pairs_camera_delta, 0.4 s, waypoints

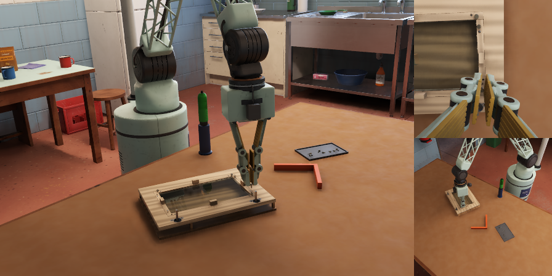R 113 100 1141, 6 95 30, 98 -11 16, 6. Base. Camera 574, -5 -94 -35

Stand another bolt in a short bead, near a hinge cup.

position x=+0 y=+14 z=+7 rotation rx=+0.4 ry=+0.0 rz=+0.0 grip=-5 | base forward=+0 left=+0 turn_left=+0.0
